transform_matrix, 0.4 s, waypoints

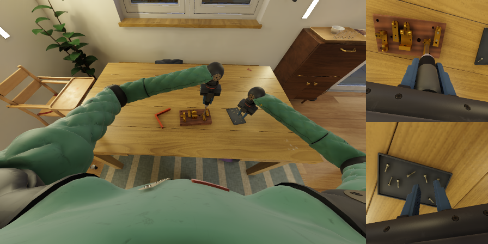R 667 -400 42, 0 1 -100, -73 -69 0, 26. L 654 -128 190, -1 0 -100, 0 -100 0, 31. Camera 133 -2 763, 54 3 -84, 4 -100 0
right matrix: 0.688 -0.726 -0.005 0.667 -0.726 -0.688 0.007 -0.400 -0.008 -0.001 -1.000 0.042; gripper: 0.026
left matrix: 1.000 0.000 -0.009 0.654 0.000 -1.000 0.002 -0.128 -0.009 -0.002 -1.000 0.190; gripper: 0.031

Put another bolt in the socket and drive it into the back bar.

left matrix: 1.000 0.000 -0.005 0.652 0.000 -1.000 -0.001 -0.126 -0.005 0.001 -1.000 0.189; gripper: 0.021
